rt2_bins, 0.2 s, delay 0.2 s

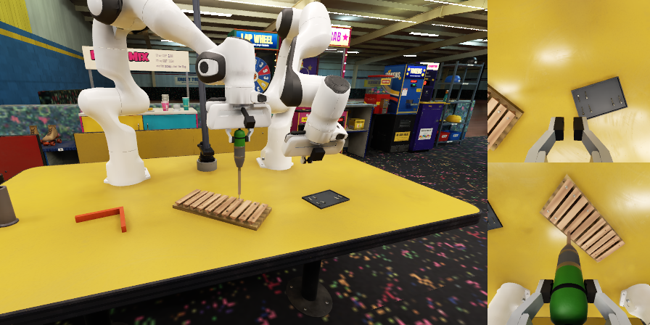R 436 40 243, -2 1 -100, 0 -100 -1, 36. L 465 275 160, -45 4 -89, 9 100 0, 11. Camera 1155 -174 401, -91 29 -30, 30 95 1

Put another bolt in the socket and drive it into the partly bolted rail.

0 128 128 128 128 128 128 255 128 131 127 122 113 84 220
